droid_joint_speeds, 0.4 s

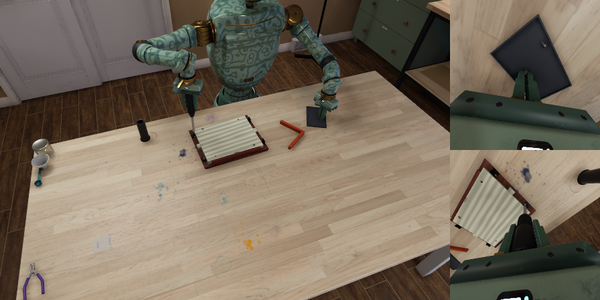R joints 114 74 -86 108 -129 128 20, 467 -398 207, 0 0 -100, -51 -86 0, 33. L joints 57 32 -38 95 107 -142 -162, 542 241 16, 0 0 -100, -97 -24 0, 4. Torso joints 212. Base. Camera 1466 -570 1030, -64 20 -74, 32 95 -1

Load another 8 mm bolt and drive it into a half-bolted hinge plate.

[0.00, 0.00, 0.00, 0.00, 0.00, 0.01, 0.00, 1.00, -0.02, -0.01, 0.02, -0.01, -0.03, 0.01, -0.03, 0.94, 0.000, 0.000, 0.000, 0.000]
